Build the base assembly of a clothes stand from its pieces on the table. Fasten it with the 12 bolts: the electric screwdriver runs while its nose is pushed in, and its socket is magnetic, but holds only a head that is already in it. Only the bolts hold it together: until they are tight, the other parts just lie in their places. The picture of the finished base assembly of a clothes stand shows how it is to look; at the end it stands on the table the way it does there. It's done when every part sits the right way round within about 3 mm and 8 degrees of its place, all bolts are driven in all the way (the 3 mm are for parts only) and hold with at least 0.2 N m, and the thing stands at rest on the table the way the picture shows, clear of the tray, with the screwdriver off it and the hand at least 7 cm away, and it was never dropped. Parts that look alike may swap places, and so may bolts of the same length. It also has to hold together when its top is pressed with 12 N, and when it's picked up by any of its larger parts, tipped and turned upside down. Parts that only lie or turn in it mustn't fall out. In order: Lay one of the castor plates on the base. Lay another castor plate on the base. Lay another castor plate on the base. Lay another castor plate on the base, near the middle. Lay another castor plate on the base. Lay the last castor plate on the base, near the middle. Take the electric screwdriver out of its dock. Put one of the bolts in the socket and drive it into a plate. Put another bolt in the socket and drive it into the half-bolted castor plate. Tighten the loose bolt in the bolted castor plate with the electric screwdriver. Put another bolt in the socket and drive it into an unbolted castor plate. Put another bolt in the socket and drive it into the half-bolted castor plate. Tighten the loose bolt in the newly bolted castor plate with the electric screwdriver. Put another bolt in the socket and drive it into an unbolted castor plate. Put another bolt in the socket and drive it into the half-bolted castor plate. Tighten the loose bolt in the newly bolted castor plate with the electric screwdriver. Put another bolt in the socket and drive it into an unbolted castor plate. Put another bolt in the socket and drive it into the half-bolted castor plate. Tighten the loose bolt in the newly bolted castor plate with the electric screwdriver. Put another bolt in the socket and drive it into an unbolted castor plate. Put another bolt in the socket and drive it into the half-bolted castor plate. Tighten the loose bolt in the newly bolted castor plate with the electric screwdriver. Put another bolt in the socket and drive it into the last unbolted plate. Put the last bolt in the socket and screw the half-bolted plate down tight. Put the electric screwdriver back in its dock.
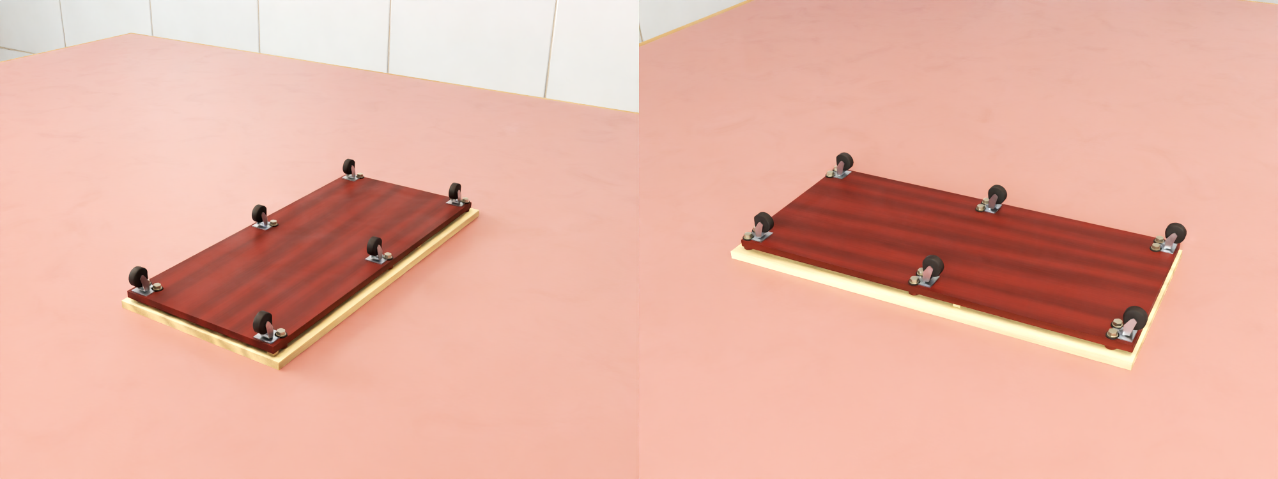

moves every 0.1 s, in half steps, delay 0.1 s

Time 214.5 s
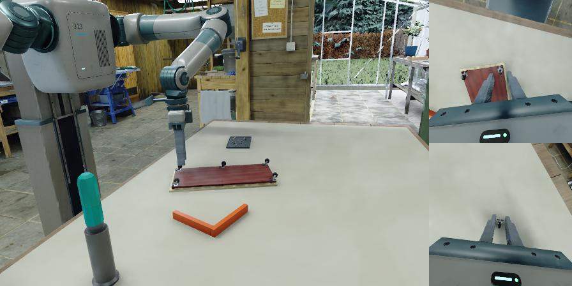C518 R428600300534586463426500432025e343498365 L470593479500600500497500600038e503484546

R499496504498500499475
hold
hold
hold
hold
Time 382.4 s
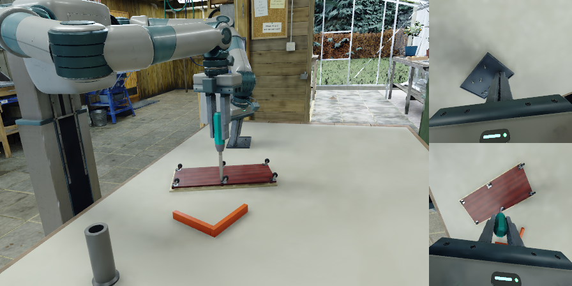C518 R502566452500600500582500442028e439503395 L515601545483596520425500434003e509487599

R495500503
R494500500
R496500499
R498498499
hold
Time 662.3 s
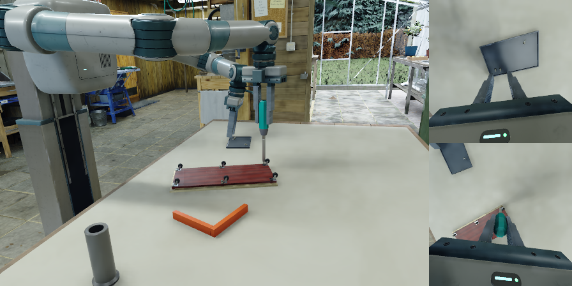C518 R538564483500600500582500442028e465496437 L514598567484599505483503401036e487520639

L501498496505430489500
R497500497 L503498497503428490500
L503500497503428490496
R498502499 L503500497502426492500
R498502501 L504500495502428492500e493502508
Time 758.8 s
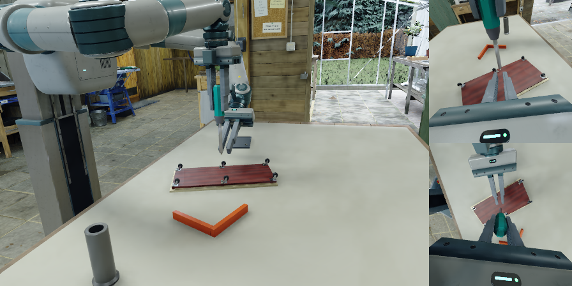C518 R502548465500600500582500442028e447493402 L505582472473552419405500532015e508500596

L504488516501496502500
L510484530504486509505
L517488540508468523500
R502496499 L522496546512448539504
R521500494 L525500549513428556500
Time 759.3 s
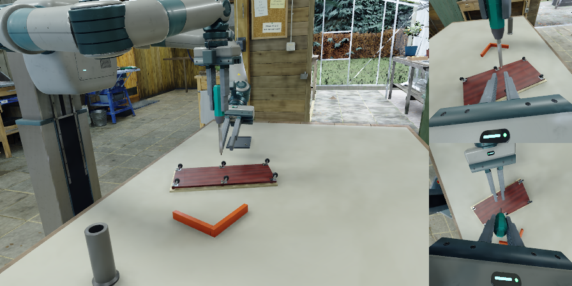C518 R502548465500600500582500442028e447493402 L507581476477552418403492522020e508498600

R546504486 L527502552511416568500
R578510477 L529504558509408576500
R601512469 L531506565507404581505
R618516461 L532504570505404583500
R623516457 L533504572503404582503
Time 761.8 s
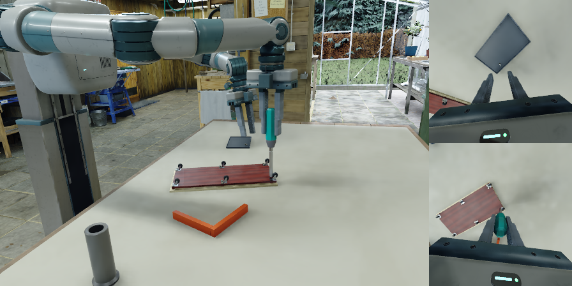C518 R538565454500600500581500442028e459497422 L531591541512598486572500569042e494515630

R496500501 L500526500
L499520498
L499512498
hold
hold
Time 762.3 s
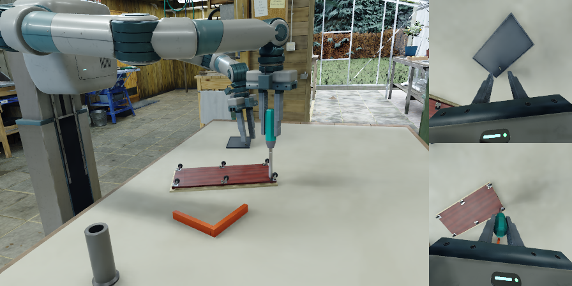C518 R538565454500600500581499442028e459498422 L531596541512599488571500570042e494517629

hold
hold
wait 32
L498498499499500498487
L494500505493500494500
L491502508487500488488
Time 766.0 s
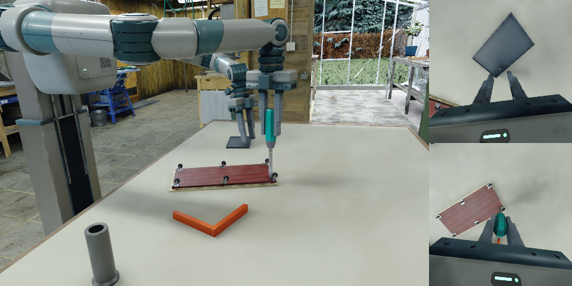C518 R538565454500600500581500442028e459498422 L531596541512598487571500570029e494518629

R496498499 L488506511484500485500e474504547
R496500499 L488506511482500482494
R496502499 L489506509486500485500
R497504497 L490506505489500488500
R498504499 L495506503
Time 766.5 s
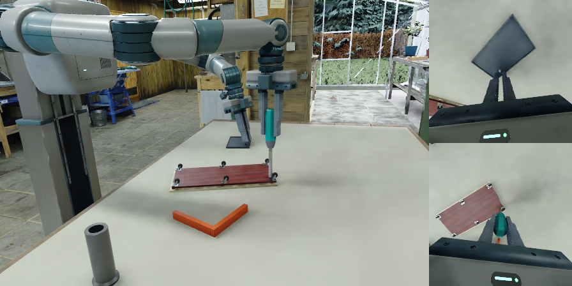C518 R538565454501600500581499442028e459498421 L529598543522595478571500570011e488519638

L496510499
R496504501 L499510498
R494502500 L499510498
R492502498 L499508498
R493502496 L498506499
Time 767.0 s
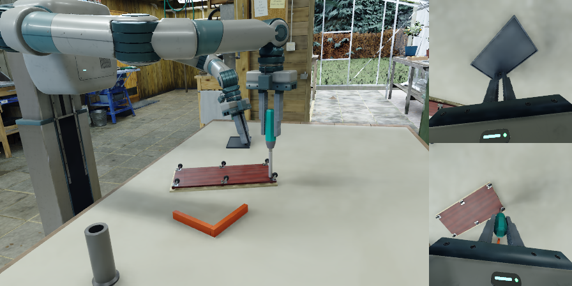C518 R538566454501600499581499442028e459498421 L529600543524594476571500570011e487520639

R497502495 L498504499
R499502496 L498504501500500500503
R501502498
R500502500 L498500499500500500492
L498498499
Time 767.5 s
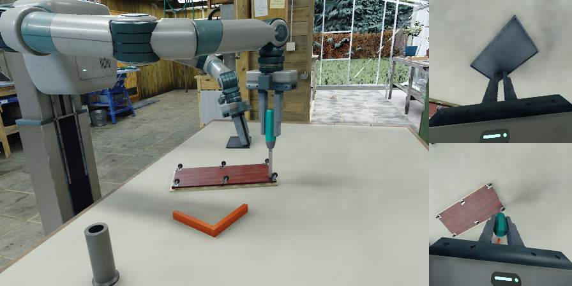C518 R538566454500600500581500442028e459498422 L529601544524594476571500570011e487520639

R496500499
hold
hold
hold
hold
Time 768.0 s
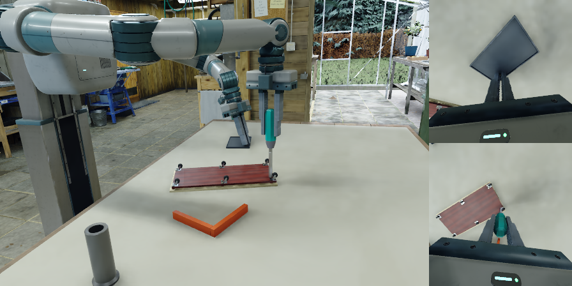C518 R538565454500600500581500442028e459498421 L529601544524594476571500570006e487520639

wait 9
R496502499 L496490499
L494482500
R494504498 L482478503
L467482505
R495504496 L458490507
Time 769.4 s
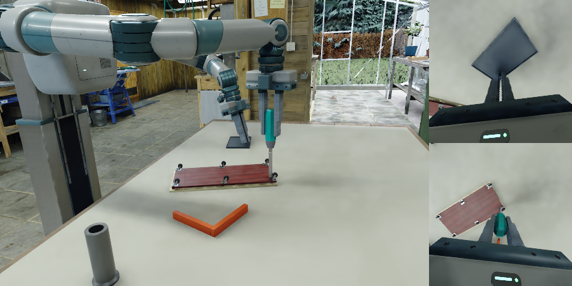C518 R538566454501600500581499442028e459498421 L527599544524594476571500570006e487520640

R495502494 L458496507
R497502495 L468502503
R501504498 L479508500
L490510499
R499504502 L494512498
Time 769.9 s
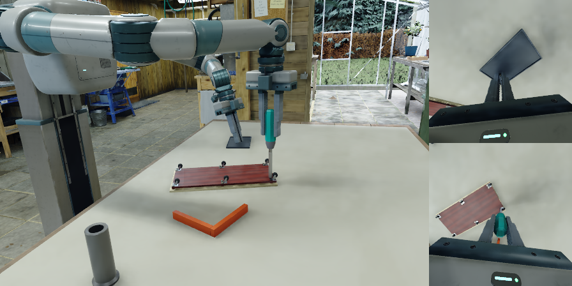C518 R538566454500600500581500442028e459498421 L522599545524594476571500570006e485520642

R495504503
R494502500
R492500498
R495500494 L498500499
R497500495
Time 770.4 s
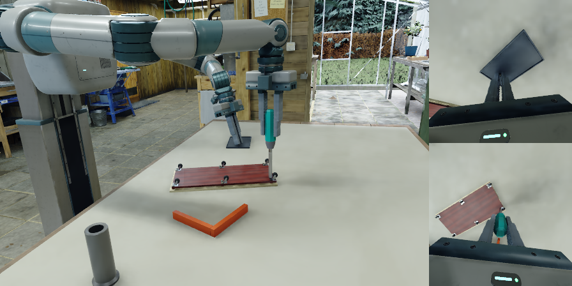C518 R538566454501600500581499442028e458498421 L521601545524594476571500570006e485521642

R501502496
R502502499
R499502502
R499502502
hold
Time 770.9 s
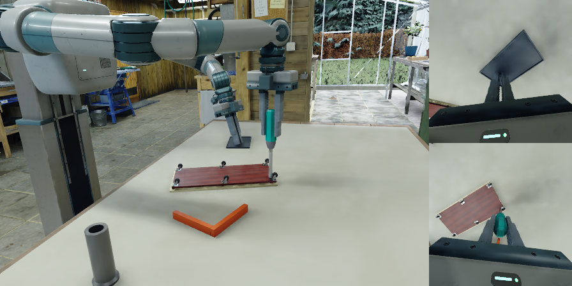C518 R538566454500600500581500442028e459498422 L521601545524594476571500570006e485521642

hold
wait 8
L499498498500500500504
hold
hold
L499492498
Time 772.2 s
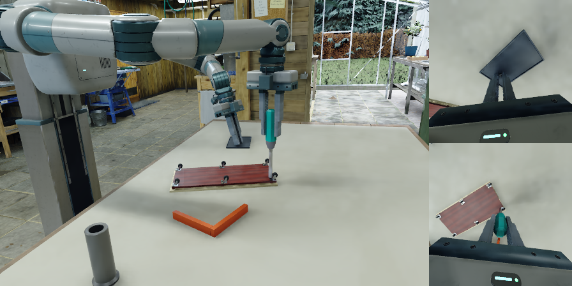C518 R538566454500600500581500442028e459498422 L521601545523594476571500570010e485521642

R496502499 L499486498500500500503
R497502497 L499480498
L501480498503500503510
R499502498 L504482495510500509500
R499502502 L505486491516500515511
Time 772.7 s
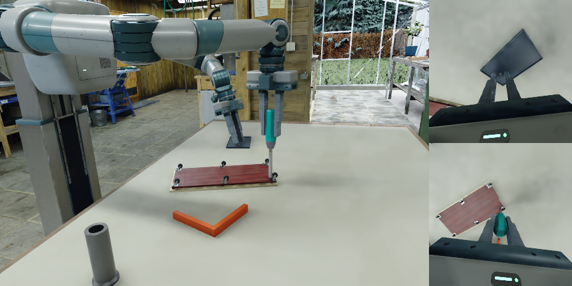C518 R538566454500600500581500442028e459498422 L522598545523594476571501570023e486520641

L505490491521500521500
R497500503 L505494491524500524508
R496500501 L504494493524500524500
R494500498 L504492493523500521500
R495502496 L502494494518500516500e530488446
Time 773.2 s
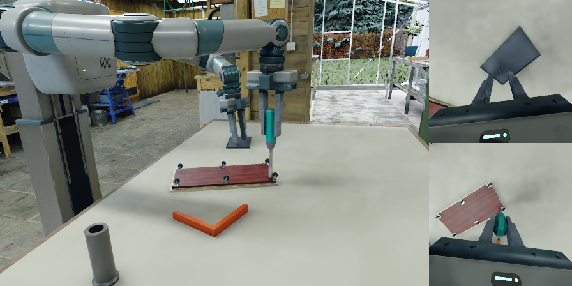C518 R538566454500600499581499442028e459498422 L523597543509599490571501570042e494518630

R497502495 L499494496
R501502498
R502502501
R499502504
R494500505
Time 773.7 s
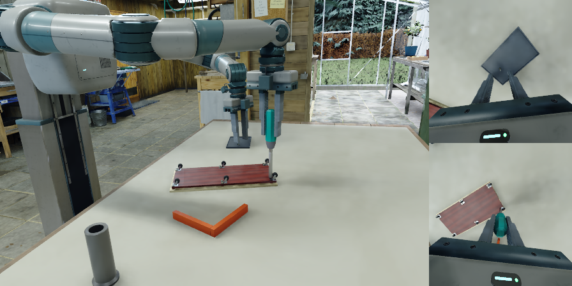C518 R538566454500600500581500442028e459498422 L523596543504600496571500570042e496517626

R493500502
R491500502
hold
hold
hold
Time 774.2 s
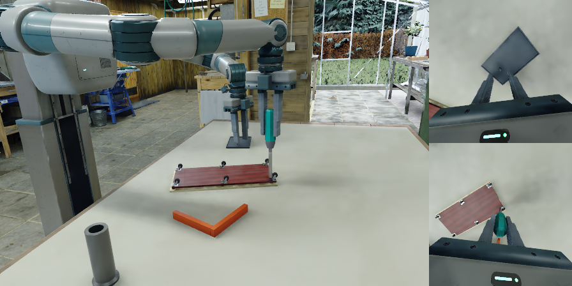C518 R538566454501600499581499442028e458498421 L523597543504600496571500570042e496517626

hold
hold
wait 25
L498500499500500500472
L498504501
L499510504500500500484
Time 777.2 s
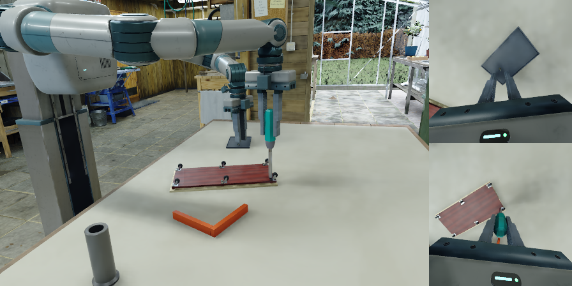C518 R538566454501600499581499442028e458498421 L523597543503600496571500570014e496517626

L499512504
L499512502
L498510499
L498510499
L498510499
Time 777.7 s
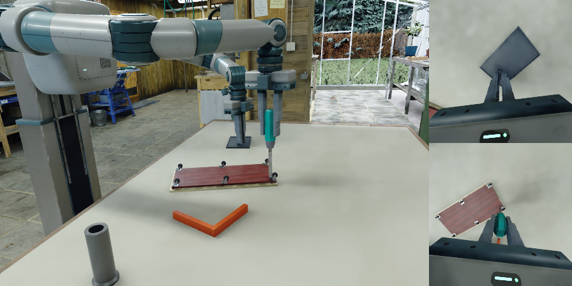C518 R538566454501600499581499442028e458498421 L524599543503600496571500570008e495518626

L498510499
L498510499
L496508499
L496506499
L498504499
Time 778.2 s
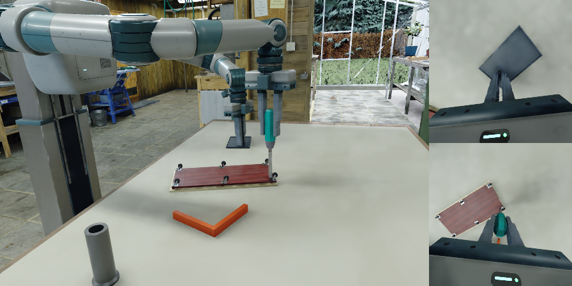C518 R538566454501600499581499442028e458498421 L523602543503600496571500570008e495519625

L498502499
L498500499500500500503
L498500499500500500503
L498500499500500500496
hold
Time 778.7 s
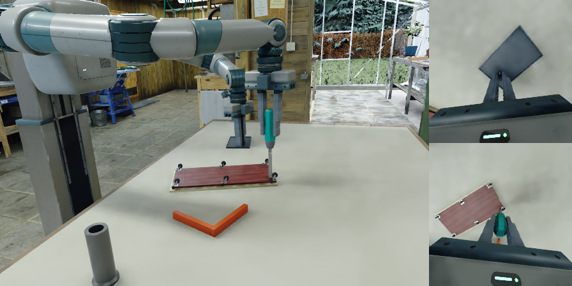C518 R538566454501600499581498442028e458498421 L523602543503600496571501570003e495519625

hold
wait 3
L498500499500500500495
hold
hold
hold
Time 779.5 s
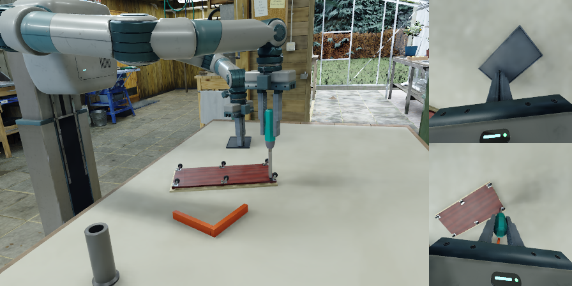C518 R538566454501600499581498442028e458498421 L523602543503600496571501570002e495519625

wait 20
L498484499
L496464499
L495444488493498502500
L493434475486496506500
L487442436466488515500
L483456395447480526500
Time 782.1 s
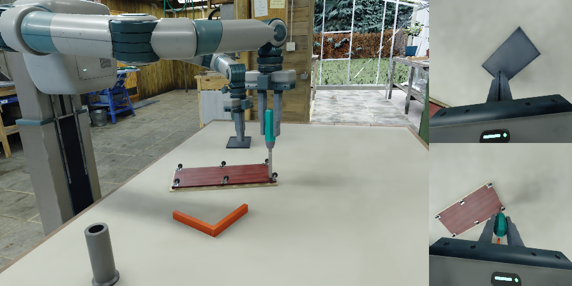C518 R538566454501600499581498442028e458498421 L523594541502600492570505571002e495517627

L480468363432468539500e489540495
L481470344428456548500
L483470339435438558500
L485470337447424568500
L489476347465416577500
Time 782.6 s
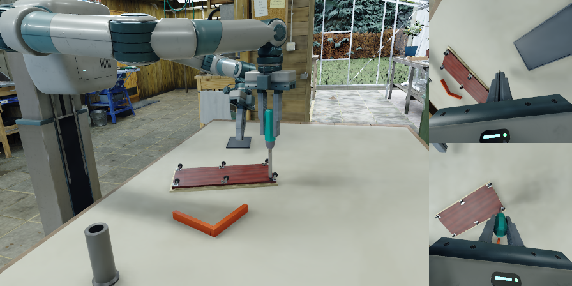C518 R538566454501600499581498442028e458498421 L519588515483585450541552575002e493526623

L492482358482412584500
R496500499 L493486373495410590500e508540421
R497500497 L494488384504410593500
R499502498 L494490398512412593500
R498504499 L491490408518416595500
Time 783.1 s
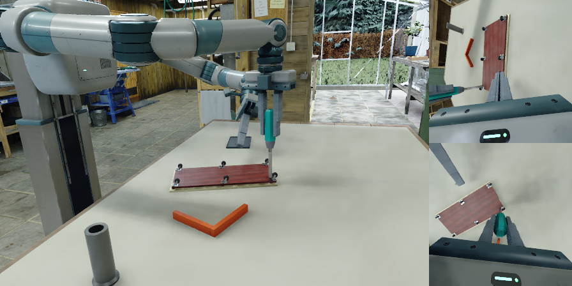C518 R538566454501600499582499442028e458498421 L518585489476567430460559570002e495534609

R498506501 L491490416521418594500
R498508501 L491492418524422590500
R496508499 L490506426520436575500e510502438
R497508497 L489522438515454554500
R497508497502500501500 L485538450509472532500
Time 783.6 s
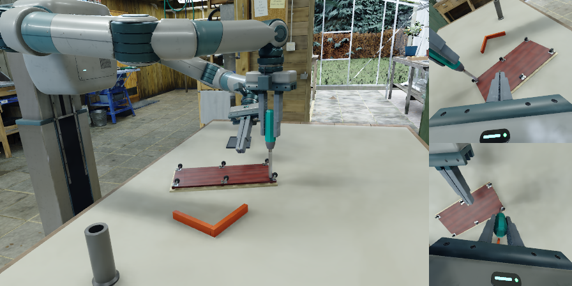C518 R538566454501600499582499442028e459498421 L517585472475562426409510540002e497535597

L483546458
L486542469
L491536481
L495528490
L497522495
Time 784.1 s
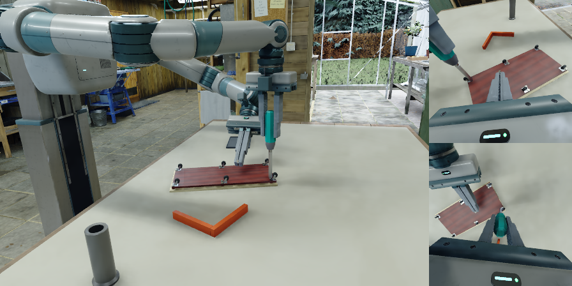C518 R538566454501600500582499442028e459498421 L515593465475562426405499532002e495539591

L497518497
L498512499
L498510499
L500510500
L498510499
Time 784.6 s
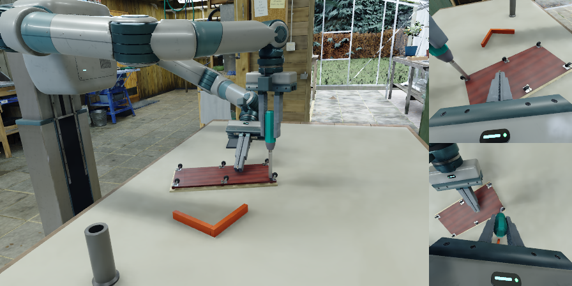C518 R538567454501600500582500442028e459498421 L515596465475562426405500532002e494541590

L498510499
L498508499
hold
hold
hold
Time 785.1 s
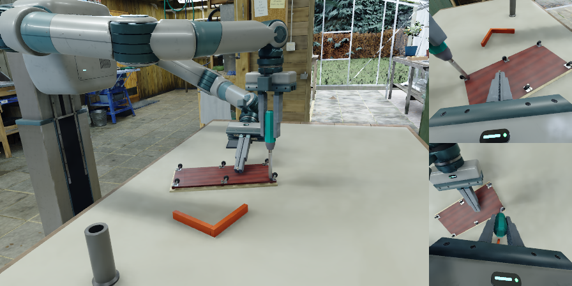C518 R538567454501600500582499442028e459499421 L515597465475561425405500532002e494542590

R498504499
hold
hold
hold
hold
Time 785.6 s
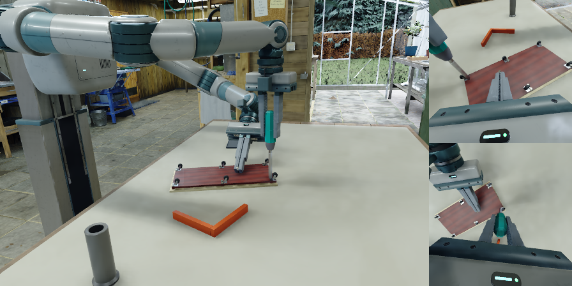C518 R538567454501600500582499442028e459499421 L515597465475561425405500532002e494542590

hold
hold
hold
hold
hold
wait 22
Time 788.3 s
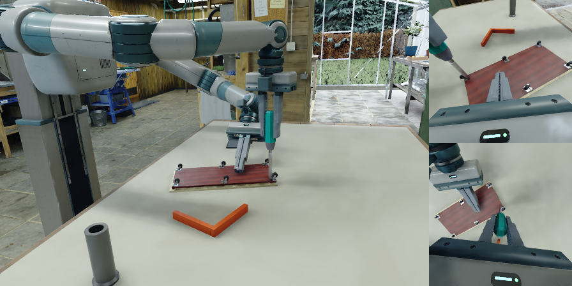C518 R538567454501600500582499442028e459499421 L515597465475561425405500532002e494542590

hold
hold
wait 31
R498500499
R497496497
R496492499
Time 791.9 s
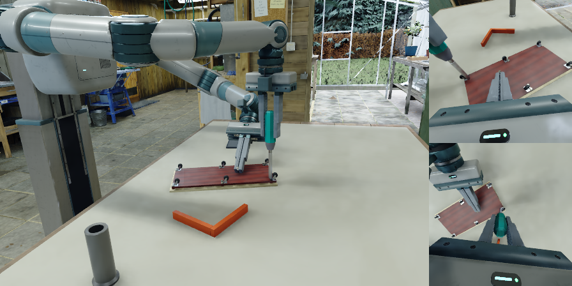C518 R538567454501600500582499442028e459499421 L515597465475561425405500532002e494542590

R496492499
R496488501
R496484501
R496476501
R493468502
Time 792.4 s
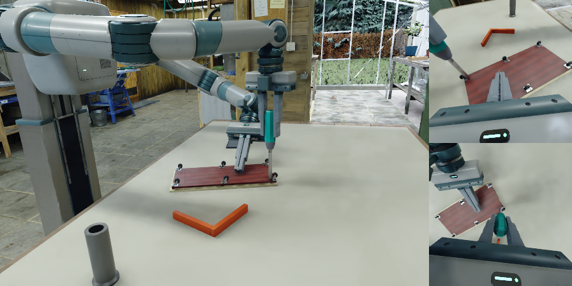C518 R538565454501600500582500442028e458498421 L515597465474561425405500532002e494542590

R495458503
R491448504 L498506501
R470438510 L495492503498500499500
R443436517 L489474509493500502500
R413440527 L472454525474500509500
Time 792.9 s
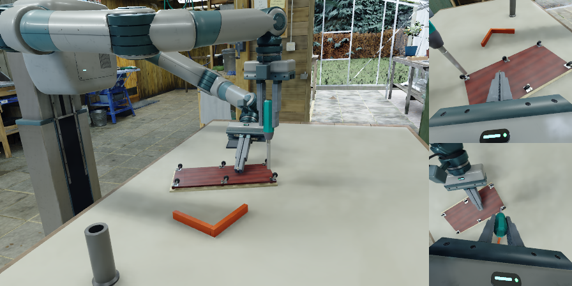C518 R535557455501600500582500442028e457493417 L515597465475561425405500532002e494542591

R391446537 L453438538453500518500
R376450541 L441440545439500522500
R373454544 L441448539438500521500
R378456539 L454464514452500515500
R392464535 L467480486
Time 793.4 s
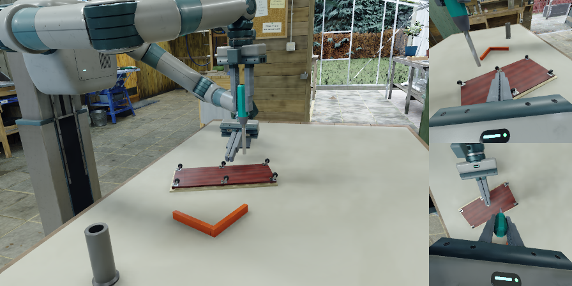C518 R514547462501600500582499442028e450490406 L506587471469533411405499532002e481556604

R420482523 L477492470
R450502513 L486498471
R477514506 L490502478
R491516504 L492500483
R496512501
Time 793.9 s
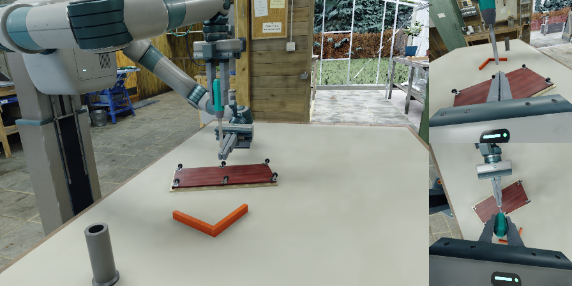C518 R502545465500600500582500442028e447491402 L503586467469524408405500532002e479559600

L495498494
hold
hold
hold
hold
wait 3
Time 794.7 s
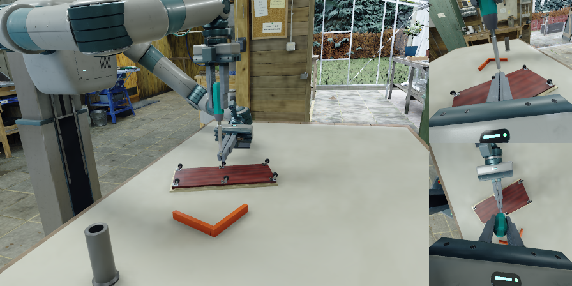C518 R502547465500600500582500442028e447492402 L502586466469524408405500532002e479559600

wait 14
R498498499
R498502499
R498504499
R496506501
R496506501
R496504501
R498504499
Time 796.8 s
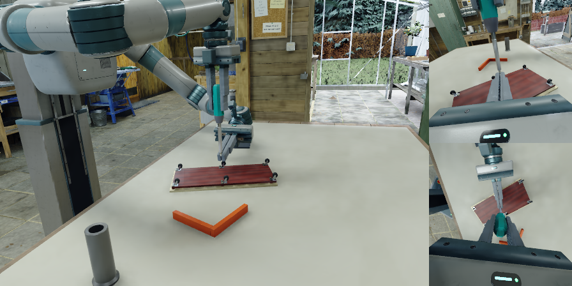C518 R502548465500600500582500442028e447493402 L502586466469524408405500532002e479559600

R498502499
R498502501
hold
R498500501
hold
R498496499
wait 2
L498498501
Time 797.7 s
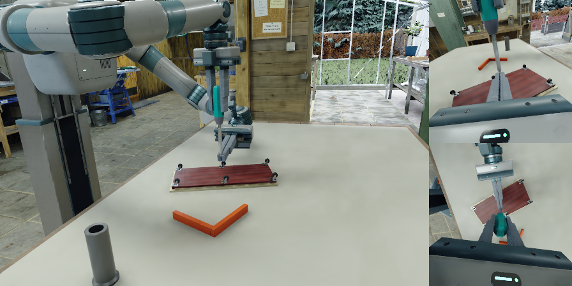C518 R502549465500600500582500442028e447493402 L502586466469524408405500532002e479559600

R498498501
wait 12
R499498502
R499498504500496500500
R499498504500462500500
R498498501500418500500
R496496501500378500500
